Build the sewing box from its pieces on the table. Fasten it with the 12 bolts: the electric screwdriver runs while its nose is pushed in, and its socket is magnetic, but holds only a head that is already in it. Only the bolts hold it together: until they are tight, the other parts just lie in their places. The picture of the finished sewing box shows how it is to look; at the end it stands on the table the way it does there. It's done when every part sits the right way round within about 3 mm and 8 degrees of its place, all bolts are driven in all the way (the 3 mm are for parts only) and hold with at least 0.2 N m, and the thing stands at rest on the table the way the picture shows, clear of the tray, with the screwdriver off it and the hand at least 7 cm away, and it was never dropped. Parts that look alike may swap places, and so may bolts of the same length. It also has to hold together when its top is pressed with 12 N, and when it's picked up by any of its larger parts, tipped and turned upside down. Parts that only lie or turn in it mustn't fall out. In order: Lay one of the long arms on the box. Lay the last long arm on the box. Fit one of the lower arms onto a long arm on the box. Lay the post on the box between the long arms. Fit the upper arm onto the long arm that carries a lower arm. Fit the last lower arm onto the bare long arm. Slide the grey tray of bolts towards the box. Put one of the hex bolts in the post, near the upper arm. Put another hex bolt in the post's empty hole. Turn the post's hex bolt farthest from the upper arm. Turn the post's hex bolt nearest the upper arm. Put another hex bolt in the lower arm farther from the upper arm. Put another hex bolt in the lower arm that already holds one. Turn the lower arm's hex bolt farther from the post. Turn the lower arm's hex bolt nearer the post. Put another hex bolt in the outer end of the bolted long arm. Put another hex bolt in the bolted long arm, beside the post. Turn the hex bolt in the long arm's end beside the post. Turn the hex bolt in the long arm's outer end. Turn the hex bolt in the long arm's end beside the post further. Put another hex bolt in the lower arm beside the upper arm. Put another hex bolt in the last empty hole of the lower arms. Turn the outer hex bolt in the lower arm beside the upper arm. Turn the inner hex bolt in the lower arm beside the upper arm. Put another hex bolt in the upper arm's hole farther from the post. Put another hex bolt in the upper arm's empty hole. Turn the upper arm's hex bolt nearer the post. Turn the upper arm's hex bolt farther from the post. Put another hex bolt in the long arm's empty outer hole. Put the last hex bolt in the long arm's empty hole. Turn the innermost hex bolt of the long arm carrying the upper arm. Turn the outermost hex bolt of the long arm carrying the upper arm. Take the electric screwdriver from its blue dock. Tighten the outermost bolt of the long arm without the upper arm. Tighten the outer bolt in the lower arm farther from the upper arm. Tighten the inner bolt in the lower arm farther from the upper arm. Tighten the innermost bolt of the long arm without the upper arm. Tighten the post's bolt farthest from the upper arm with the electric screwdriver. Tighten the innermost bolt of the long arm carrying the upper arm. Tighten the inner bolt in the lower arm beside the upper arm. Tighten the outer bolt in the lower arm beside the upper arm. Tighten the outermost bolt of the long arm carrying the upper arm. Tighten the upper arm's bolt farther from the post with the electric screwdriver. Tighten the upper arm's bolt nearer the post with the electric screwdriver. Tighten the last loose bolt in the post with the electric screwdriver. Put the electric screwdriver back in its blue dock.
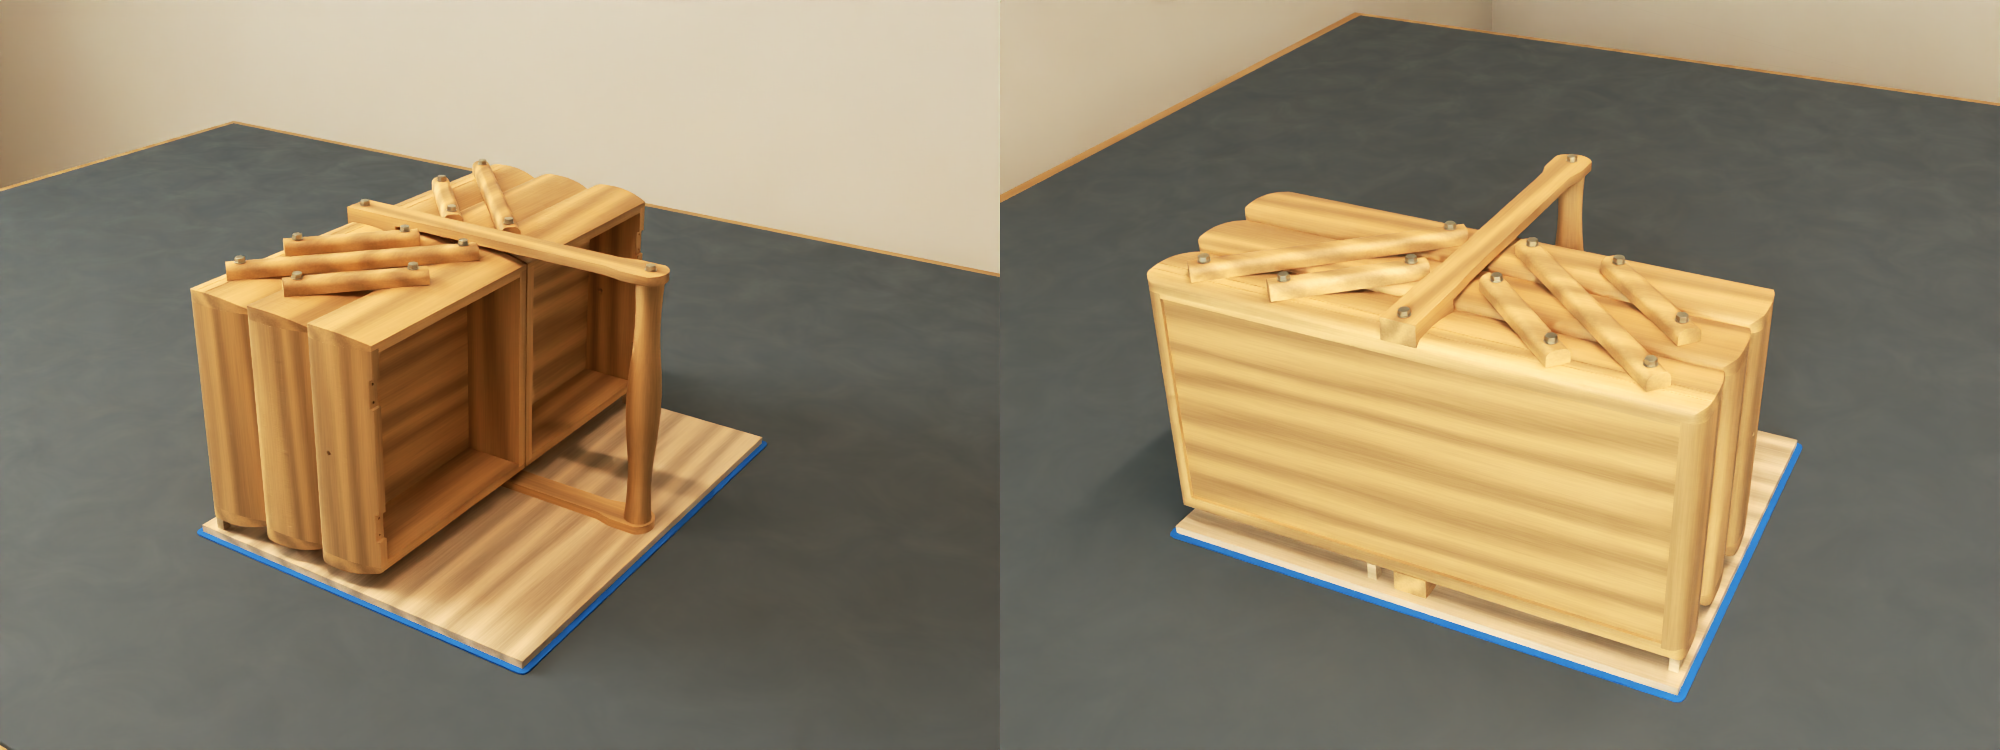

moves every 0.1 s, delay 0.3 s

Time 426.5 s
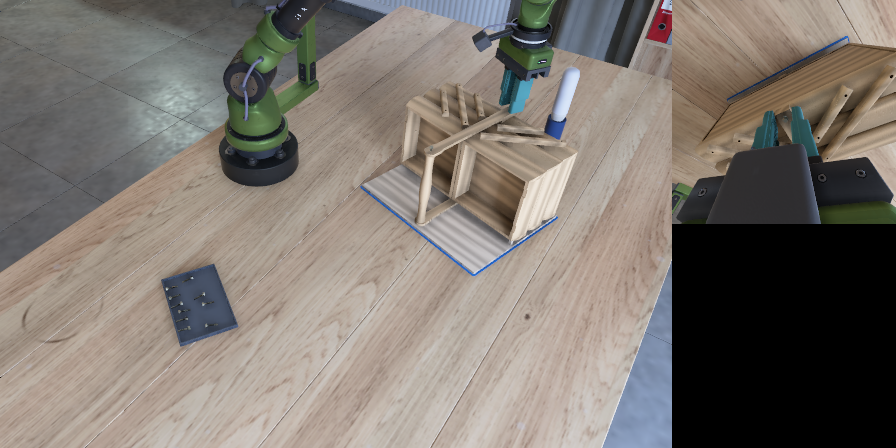C544 R584647486500600500547500412020e507578492

R500500500500446500500
R500500500499446500500
R500500500499446500500
R500500500500447500500
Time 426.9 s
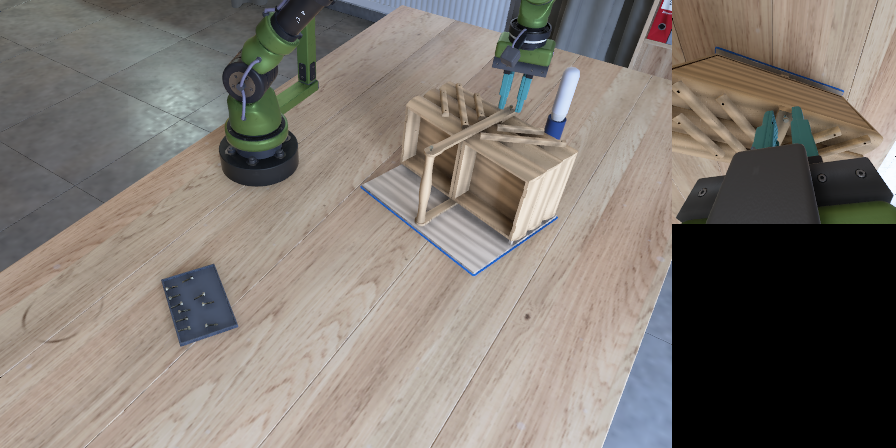C544 R584647486500600500596500472020e507578489

R500500500500464500500
R500500500500485500500
R500500500
hold
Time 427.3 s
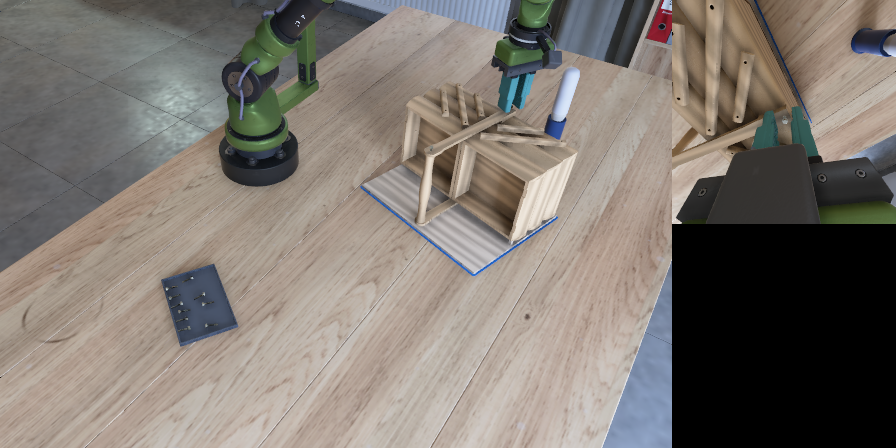C544 R584647486500600500589500546020e506579486

hold
hold
hold
hold
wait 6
